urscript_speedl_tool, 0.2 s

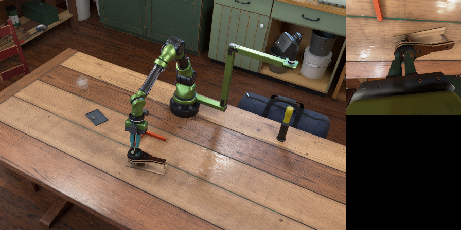R -135 1236 1230, -6 96 -27, 96 -2 -27, 13. Camera 1348, 2 65 76, 100 -3 0

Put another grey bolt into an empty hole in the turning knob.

speedl(in_tool([0.007, 0.003, 0.004, 0.00, -0.08, 0.00]), a=5)
rq_move(254)
